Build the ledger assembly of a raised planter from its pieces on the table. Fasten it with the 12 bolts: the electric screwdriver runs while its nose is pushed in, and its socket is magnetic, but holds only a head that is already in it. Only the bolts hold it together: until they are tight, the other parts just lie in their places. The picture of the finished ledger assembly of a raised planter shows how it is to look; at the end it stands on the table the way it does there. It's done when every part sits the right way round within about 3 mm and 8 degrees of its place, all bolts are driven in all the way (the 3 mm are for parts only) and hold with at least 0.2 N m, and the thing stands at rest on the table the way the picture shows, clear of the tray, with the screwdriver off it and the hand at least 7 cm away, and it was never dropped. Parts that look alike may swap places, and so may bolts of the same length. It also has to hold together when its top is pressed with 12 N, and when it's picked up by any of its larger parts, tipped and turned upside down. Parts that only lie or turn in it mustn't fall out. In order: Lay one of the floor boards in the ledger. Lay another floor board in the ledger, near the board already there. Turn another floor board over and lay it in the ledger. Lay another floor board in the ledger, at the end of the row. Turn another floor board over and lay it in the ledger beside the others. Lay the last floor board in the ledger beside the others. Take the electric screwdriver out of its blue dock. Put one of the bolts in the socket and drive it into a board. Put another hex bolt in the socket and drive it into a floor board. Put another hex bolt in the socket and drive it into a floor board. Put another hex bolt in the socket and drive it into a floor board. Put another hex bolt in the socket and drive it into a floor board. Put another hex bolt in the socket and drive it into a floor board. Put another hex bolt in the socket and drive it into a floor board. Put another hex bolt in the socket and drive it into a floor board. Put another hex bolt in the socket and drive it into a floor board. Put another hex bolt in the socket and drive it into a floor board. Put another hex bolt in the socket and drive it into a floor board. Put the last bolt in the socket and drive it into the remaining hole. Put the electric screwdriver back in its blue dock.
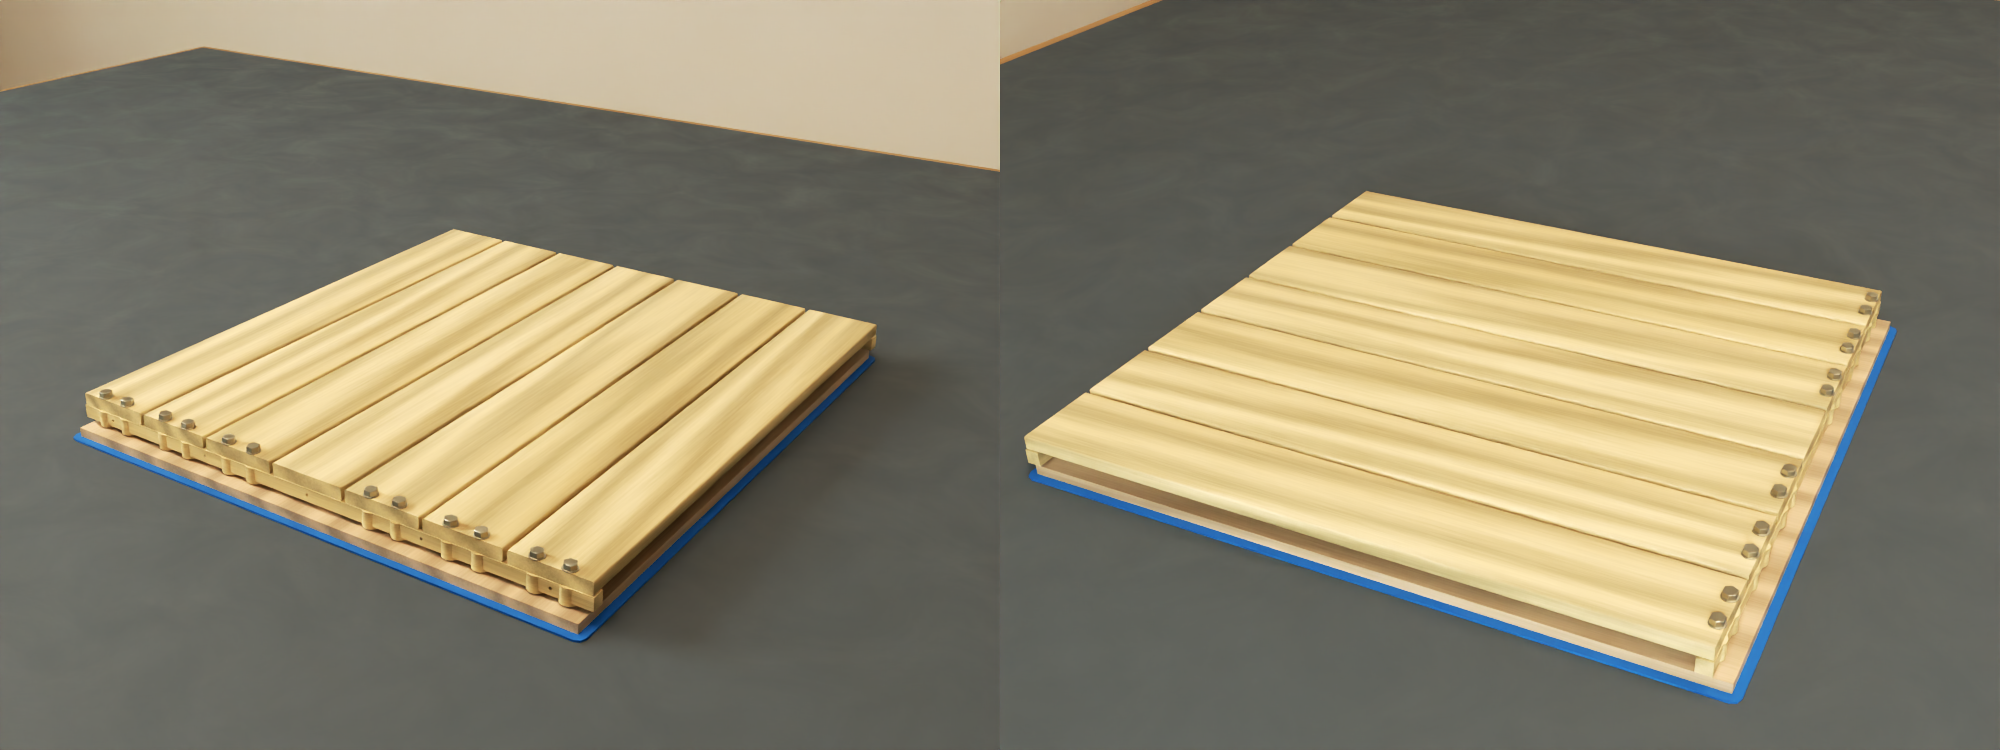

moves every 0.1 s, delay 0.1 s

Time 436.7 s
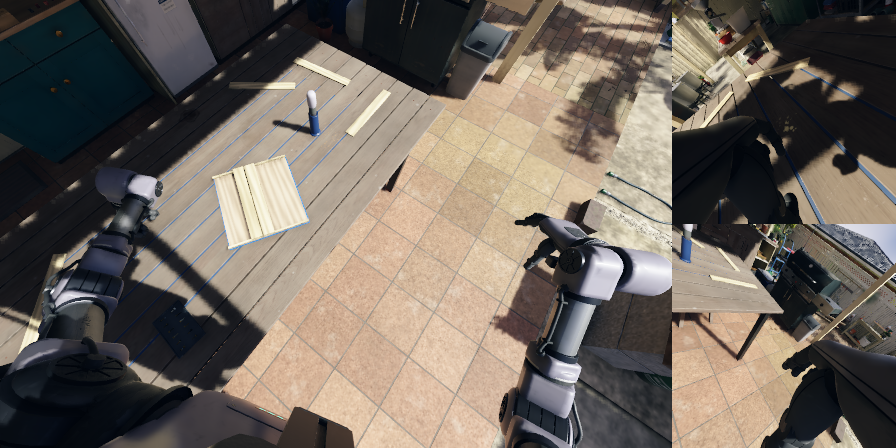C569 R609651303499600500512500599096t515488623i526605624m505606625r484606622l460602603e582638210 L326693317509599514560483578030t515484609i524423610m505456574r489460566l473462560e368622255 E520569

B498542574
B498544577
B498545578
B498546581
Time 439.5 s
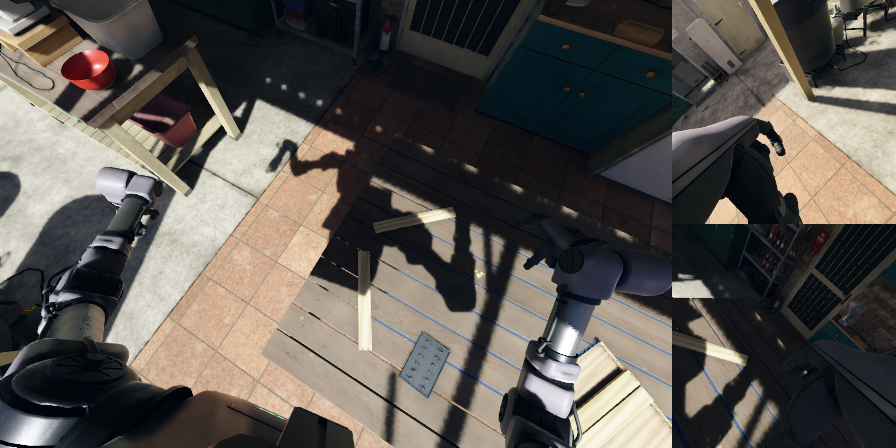C569 R620650295499600500516500599096t515488623i526605624m505606625r484606622l460602603e590637204 L338692320510599514563483576030t515484609i524423610m505456574r489460566l473462560e378622258 E520569

hold
hold
hold
hold
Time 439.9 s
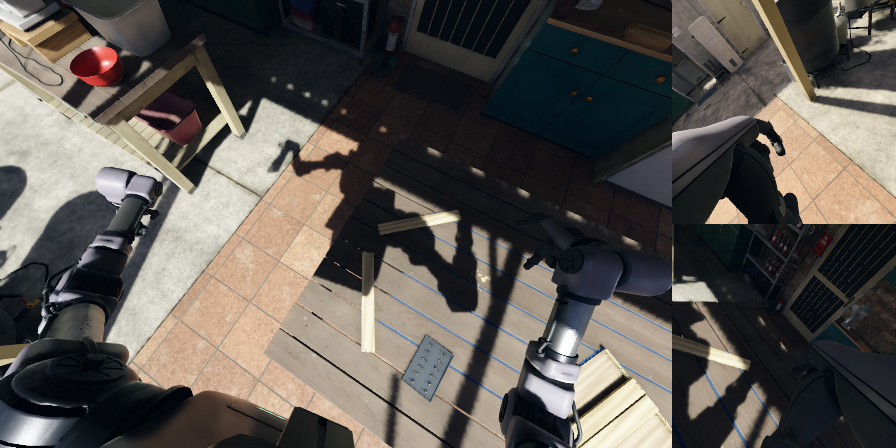C569 R624651295499600500517500599096t515488623i526605624m505606625r484606622l460602603e591638204 L341692323510599513564484575030t515484609i524423610m505456574r489460566l473462560e380622260 E520569

hold
hold
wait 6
Rm500492500r500498500
Rm500470494r502475500l502490504
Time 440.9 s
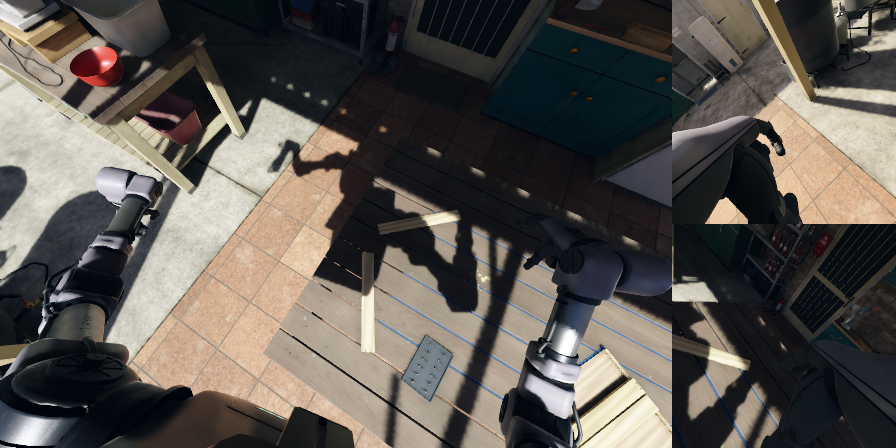C569 R623651295499600500517500599096t515488623i526605624m505606625r484606622l460602603e591638204 L341692323510599513564484575030t515484609i524423610m505456574r489460566l473462560e380622260 E520569

Rm500447474r505445484l508461504
Ri500499500m500448453r505440458l513439483
Rm500468456r502460445l510447455
Rr500487462l505474456
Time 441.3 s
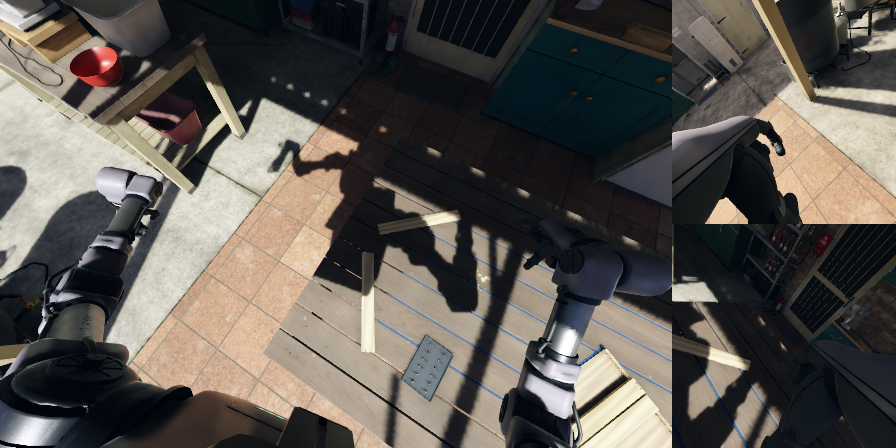C569 R623651295499600500517500599074t515488623i526604625m505548591r489545595l471551600e591638204 L341692323510599513564484575030t515484609i524423610m505456574r489460566l473462560e380622260 E520569

Rm500498491r500498483
Rr500500495l500500493
Rt500501500i500498501l500500496
Rt500504501i499492501
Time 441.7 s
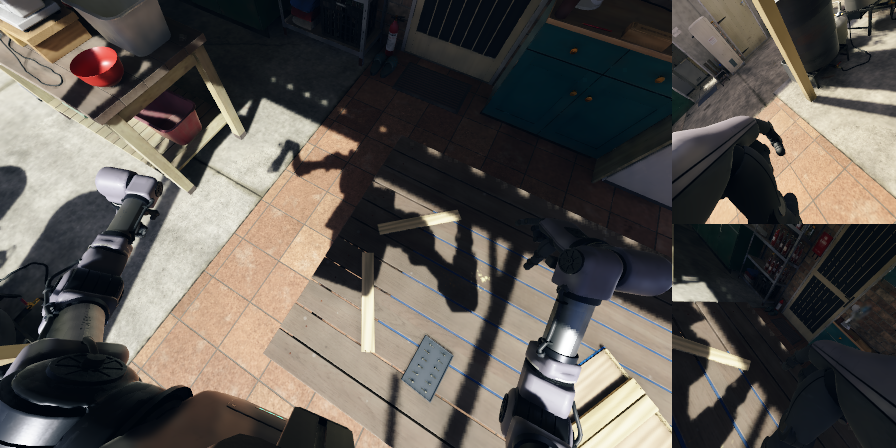C569 R623651295499600500517500599072t515488623i526604624m505544574r489540567l473537563e591638204 L341692323510599513564484575030t515484609i524423610m505456574r489460566l473462560e380622260 E520569

Rt500507501i499488501
Rt500509501i499487500
Rt500511500i499489495
Rt500511498i499490491
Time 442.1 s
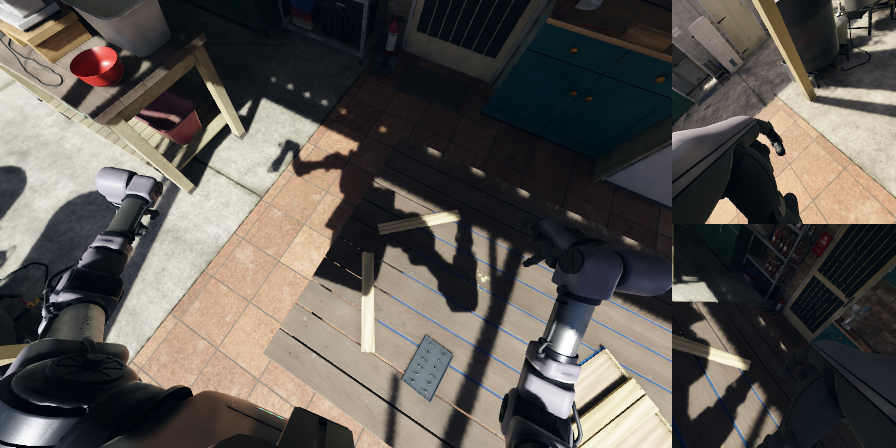C569 R623651295499600500517500599053t515498624i524589625m505544574r489540566l473537560e591638204 L341692323510599513564484575030t515484609i524423610m505456574r489460566l473462560e380622260 E520569

Rt500511493i500490487
Rt500511488i500497493
Rt500510486i500497493
Rt500506498i500496499l500500499
